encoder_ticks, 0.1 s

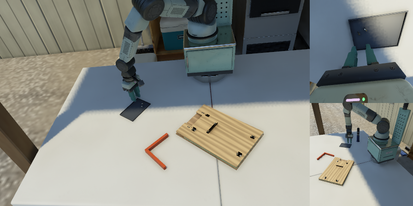R joints 35 58 -30 112 63 28 7, 225 -402 802, 0 0 -100, 87 -49 0, 28. Camera 1205 -51 1654, -72 -19 -67, -10 98 -16
2449,2714,1712,3320,2766,2368,2127,28

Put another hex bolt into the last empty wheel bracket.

2454,2703,1736,3323,2741,2366,2060,28
